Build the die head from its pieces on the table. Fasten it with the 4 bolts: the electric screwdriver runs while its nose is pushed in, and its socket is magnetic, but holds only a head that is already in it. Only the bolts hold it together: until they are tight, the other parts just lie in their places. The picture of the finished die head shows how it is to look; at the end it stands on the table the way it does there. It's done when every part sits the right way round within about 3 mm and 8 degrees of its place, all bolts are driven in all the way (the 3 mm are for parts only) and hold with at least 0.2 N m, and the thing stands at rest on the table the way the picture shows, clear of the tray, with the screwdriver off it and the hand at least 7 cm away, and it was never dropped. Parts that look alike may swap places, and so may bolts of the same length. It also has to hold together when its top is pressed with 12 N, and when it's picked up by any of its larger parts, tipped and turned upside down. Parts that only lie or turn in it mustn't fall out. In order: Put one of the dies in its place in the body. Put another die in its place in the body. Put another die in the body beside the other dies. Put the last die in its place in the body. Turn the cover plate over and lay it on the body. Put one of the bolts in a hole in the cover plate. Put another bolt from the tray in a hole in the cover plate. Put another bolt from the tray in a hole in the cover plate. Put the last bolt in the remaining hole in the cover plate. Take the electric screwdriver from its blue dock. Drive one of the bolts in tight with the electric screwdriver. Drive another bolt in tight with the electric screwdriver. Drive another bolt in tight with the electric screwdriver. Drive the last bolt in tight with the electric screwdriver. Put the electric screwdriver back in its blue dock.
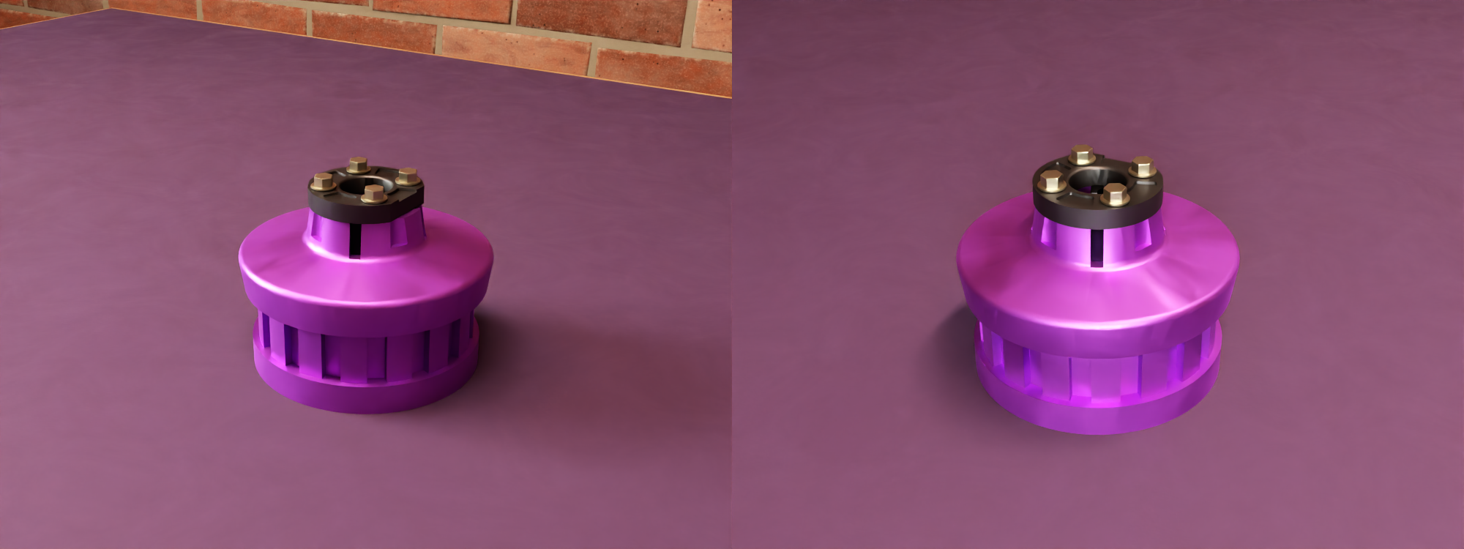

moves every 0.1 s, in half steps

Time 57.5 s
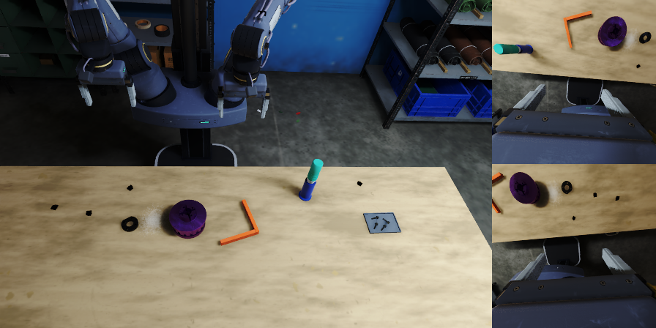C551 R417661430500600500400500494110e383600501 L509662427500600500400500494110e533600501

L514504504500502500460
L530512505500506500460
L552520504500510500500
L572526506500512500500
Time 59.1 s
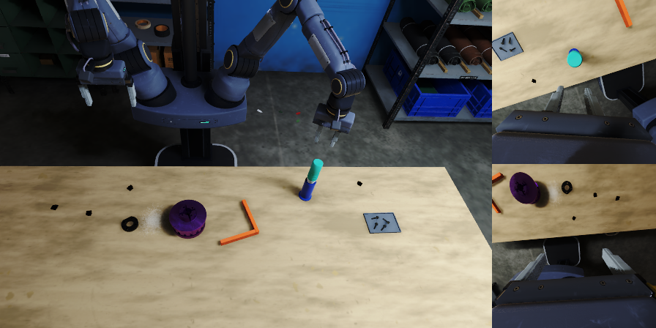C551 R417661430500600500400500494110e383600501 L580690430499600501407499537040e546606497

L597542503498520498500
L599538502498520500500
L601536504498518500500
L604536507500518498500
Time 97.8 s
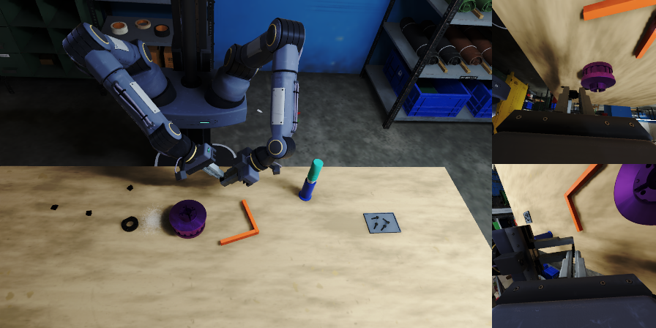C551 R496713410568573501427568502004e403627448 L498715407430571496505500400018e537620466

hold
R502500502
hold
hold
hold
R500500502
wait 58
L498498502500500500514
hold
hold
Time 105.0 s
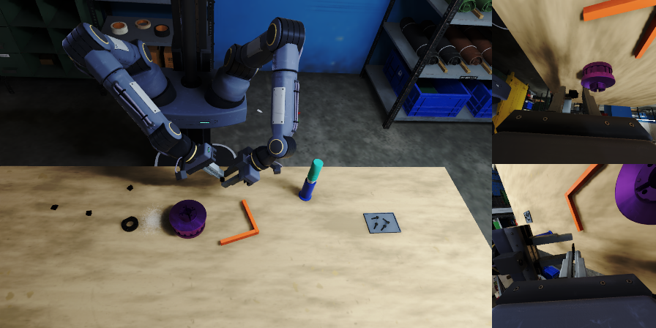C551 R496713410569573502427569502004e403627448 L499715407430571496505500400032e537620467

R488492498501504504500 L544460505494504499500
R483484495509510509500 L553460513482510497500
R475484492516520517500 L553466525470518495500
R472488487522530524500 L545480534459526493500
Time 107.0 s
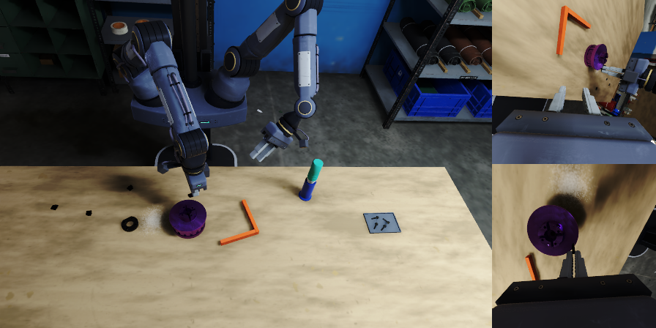C551 R476722398500600500463500593004e444625459 L524709426438571466438429466032e551608498

hold
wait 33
R502498500
R507500495
R514500486
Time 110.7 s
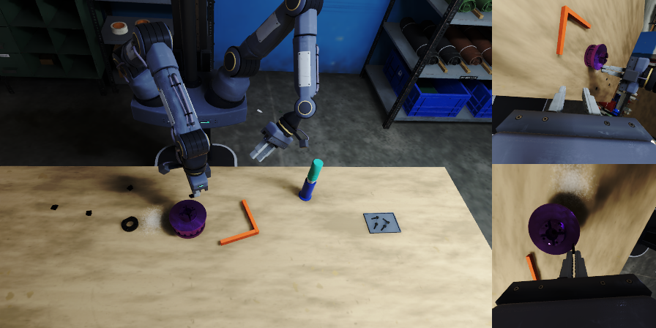C551 R477722397500600500463500593004e444626458 L524709426438571466438429466032e551608498

R522500475
R527504470
R527508470
R518512475
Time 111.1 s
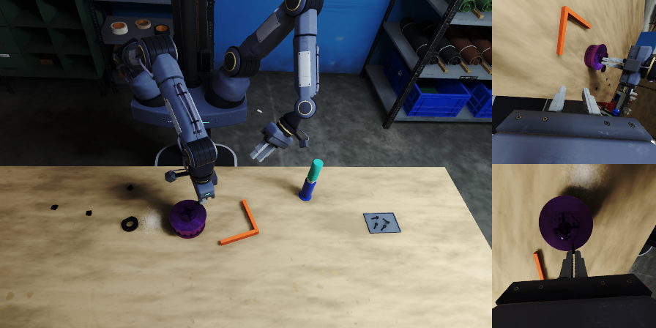C551 R483723391499600500463500593004e448633455 L524709426438571466438429466032e551608498

R511512484498500500500
R503512492
R500508498
hold
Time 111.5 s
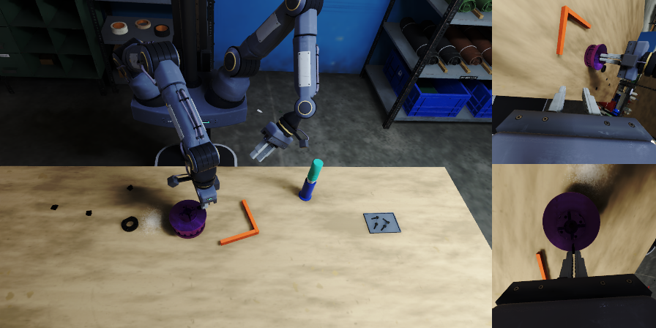C551 R484726389499600499463500593004e449637453 L524709426438571466438429466032e551608498

R498500502
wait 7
R498500502
R498502502
R496504501
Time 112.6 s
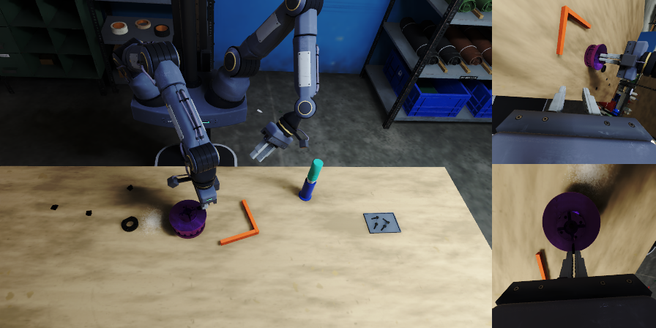C551 R484726389499600499463500593004e449637453 L524709426438571466438429466032e551608498

R496504501
R492504499
R490504498
R488502498
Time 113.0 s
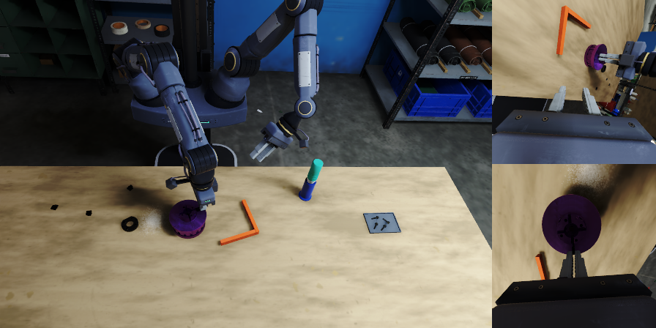C551 R482727388499600499463500593004e449637452 L524709426438571466438429466032e551608498

R488498500
R490498500
R490498500
R492500501
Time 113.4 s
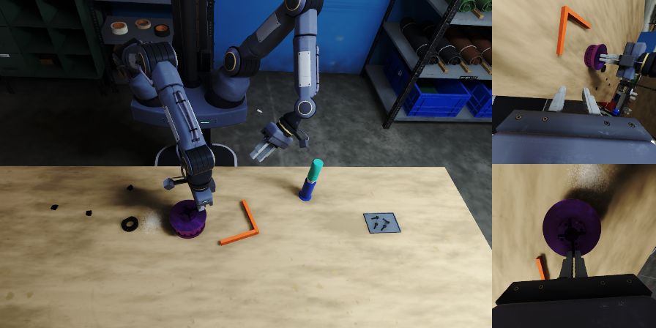C551 R481727387500600499463501593004e448637452 L524709426438571466438429466032e551608498

R492500501
R494500501
R494500501
hold
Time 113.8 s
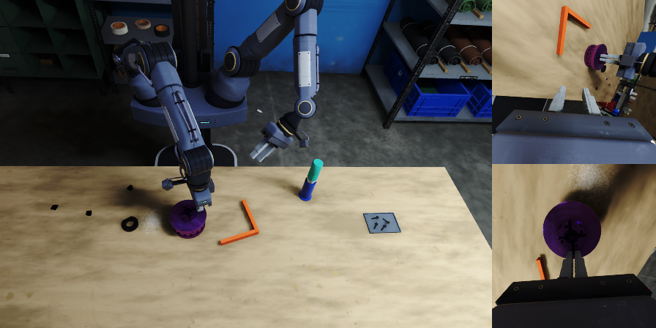C551 R480727387500600499463501593004e447637452 L524709426438571466438429466032e551608498

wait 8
R497500504500500500540
R497500504500500500540
R497500504500500500540
R497500504500502500540
R497500504500502500540
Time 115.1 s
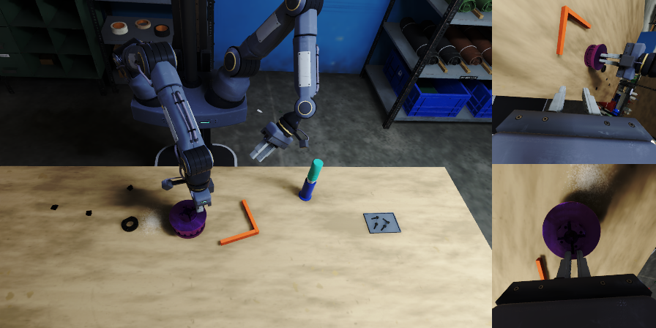C551 R480728387499600499464500593018e447637452 L524709426438571466438429466032e551608498

R500498500500500500532 L498498502
hold
R498498502
R497498504500498500500
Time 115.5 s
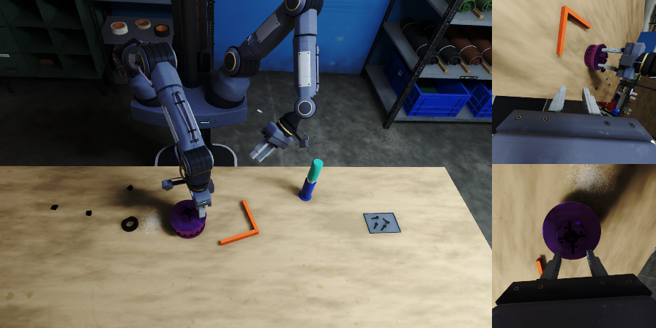C551 R480728387499600499464500593050e447637452 L524709426438571466438429466032e551608498

R495496503500492500500
R495496505500482500500
R491498507500470498500
R488500510500460500500
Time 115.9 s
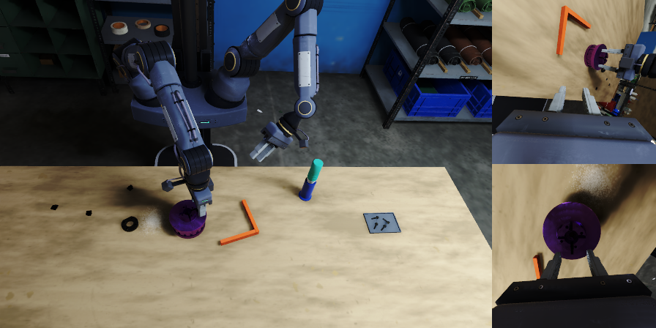C551 R479727388499600500452500588050e446636452 L524709426438571466438429466032e551608498

R486500512500450500500
R488500514500444500500
R486500512500444500500
R486500512500446500500
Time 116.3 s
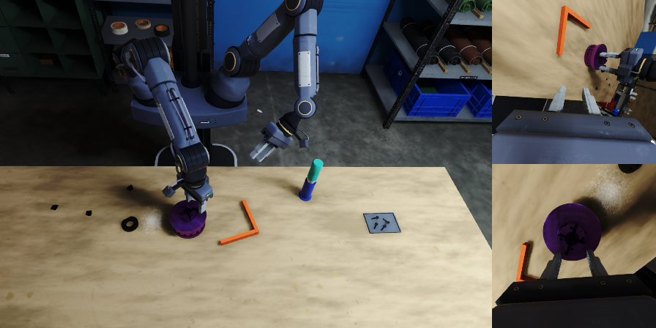C551 R477728390499600499423500564050e442633451 L524709426438571466438429466032e551608498

R486500510500454500500
R485500508500464500500
R485498504500478500500
R486500500500488500500
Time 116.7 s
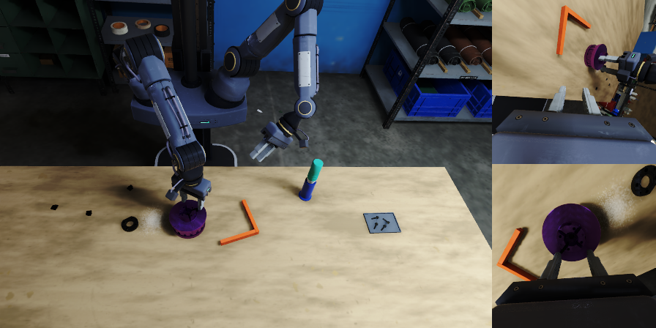C551 R474728392499600499409500542050e439632451 L524709426438571466438429466032e551608498

R484500497
R484500497
R486498498
R492498499
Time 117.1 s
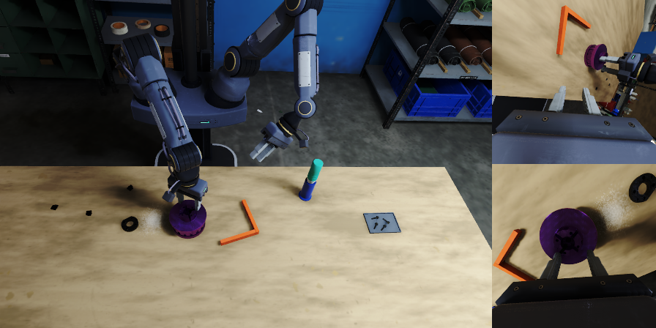C551 R472728391500600499408500540050e437631451 L524709426438571466438429466032e551608498

R492498499
R492498501
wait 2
R496498501
R499492504
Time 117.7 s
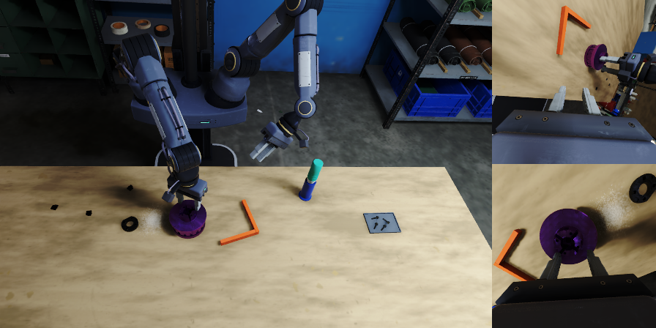C551 R472728391500600499408500540050e437631450 L524709426438571466438429466032e551608498

R503484507
R507472507
R507464505
R506464503
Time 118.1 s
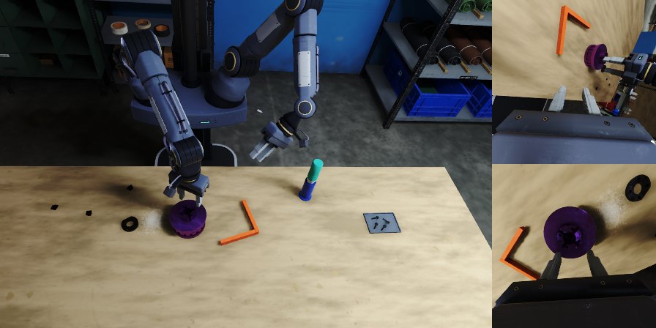C551 R473723391499600499408500540050e438629452 L524709426438571466438429466032e551608498

R502470502
R502478502
R500488502
hold
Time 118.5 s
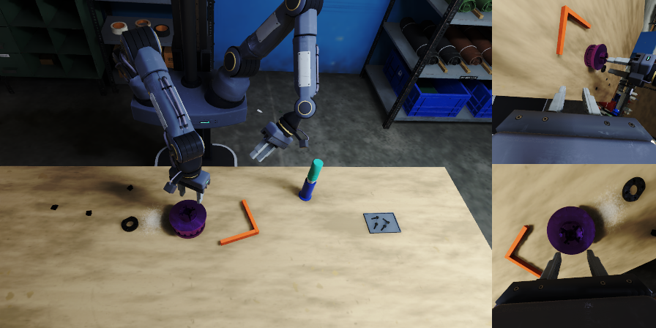C551 R474719391499600499408500540050e437628453 L524709426438571466438429466032e551608498

hold
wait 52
R498496502
R493490505500496500500
R487486508500490500490
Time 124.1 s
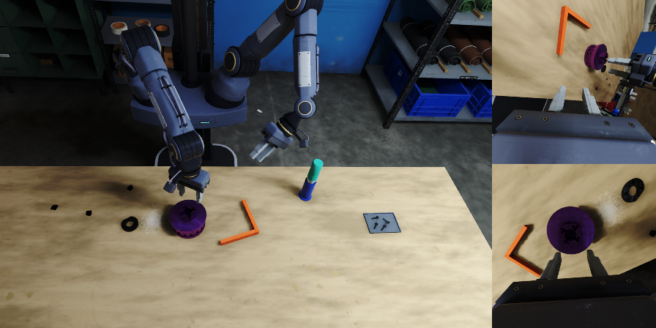C551 R473718392499600499408500538050e437627454 L524709426438571466438429466032e551608498

R471486516500478500500
R452488523500466498500
R430498531500450498500
R413510537500438500500
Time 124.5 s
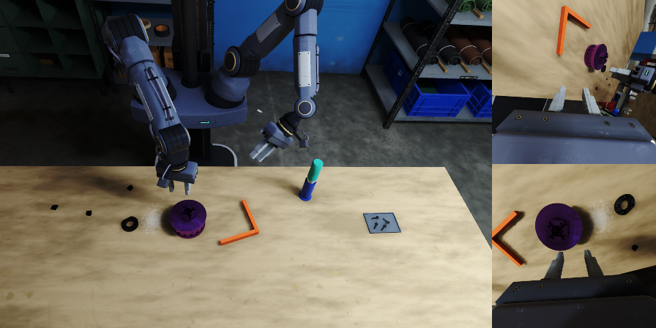C551 R462717397500600499401500511040e429621456 L524709426438571466438429466032e551608498

R404520541500432500500e418474507
R398524542500428500500
R396524544500428500500
R393524548500428500500
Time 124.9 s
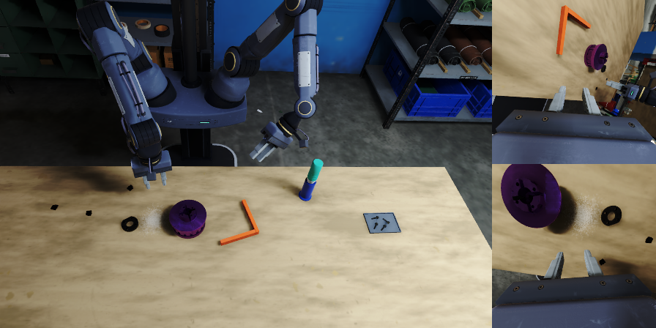C551 R442722405500600499408500461040e411616458 L524709426438571466438429466032e551609498

R393524550502430500500
R395528548502434502500
R408536542500442502500
R432544532500454500500
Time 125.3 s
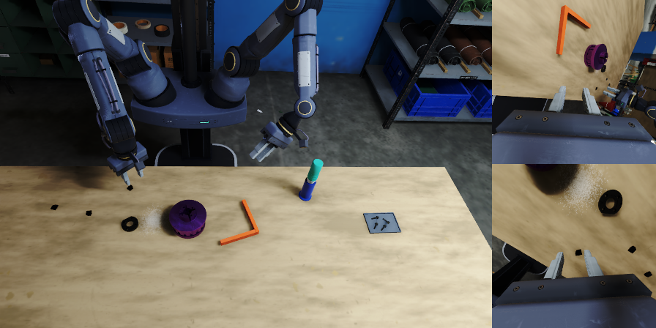C551 R422729414500600499433500425040e397614462 L524709427438571466438429466032e551609498

R456550519500470500500
R478548511500482500500
R493536505
R498524502
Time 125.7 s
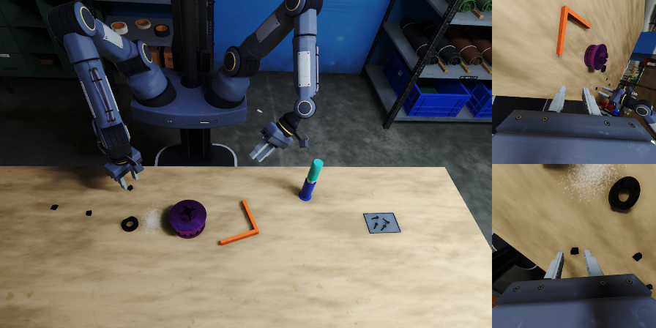C551 R418738416500600500443500418040e393618459 L524709426438571466438429466032e551609498

R498512500
hold
hold
hold
hold
R500498502
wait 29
R500500502500500500490
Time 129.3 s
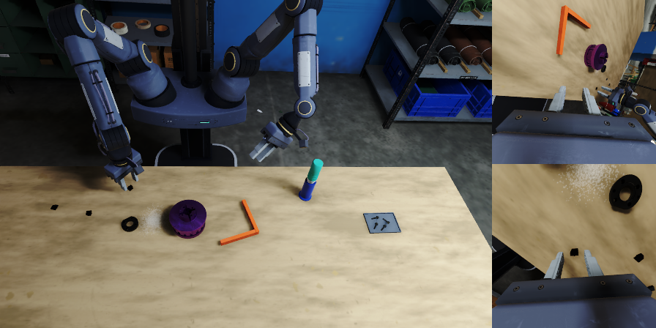C551 R418739416500600500442500418040e394618458 L524709426438571466438429466032e551609498

R502506500
R502512500
R502520500
R502526502500498500500
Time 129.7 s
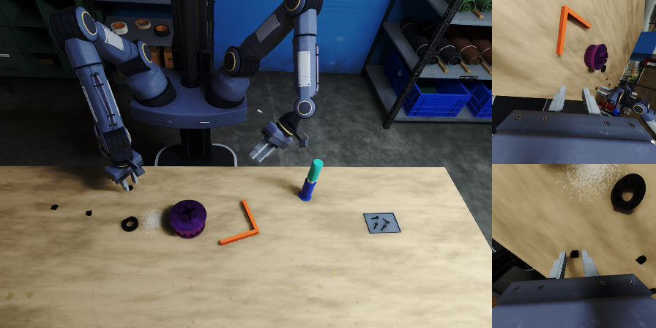C551 R418741415500600500442500418030e394620456 L524709426438571466438429466032e551609498

R502528502
R502524502
R500514502
hold
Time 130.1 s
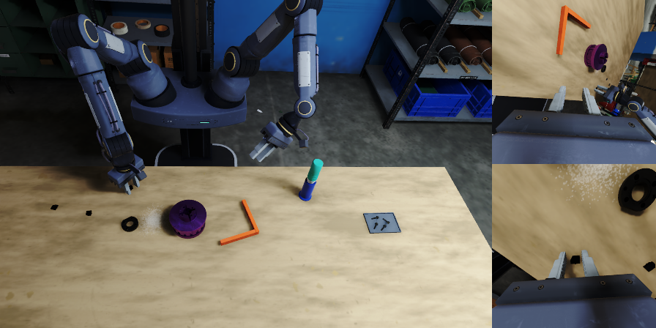C551 R418746416500600500443500418030e396623453 L524709426438571466438429466032e551609498

hold
R500500502500500500484
hold
hold
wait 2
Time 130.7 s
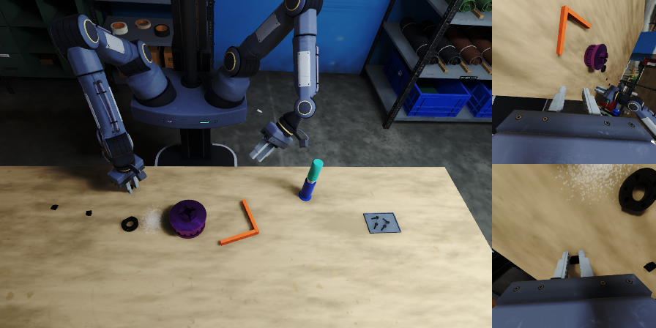C551 R418746416500600500443500418018e396623453 L524709426438571466438429466032e551609498

hold
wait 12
R500494502
R500484500
R502470498500506498500
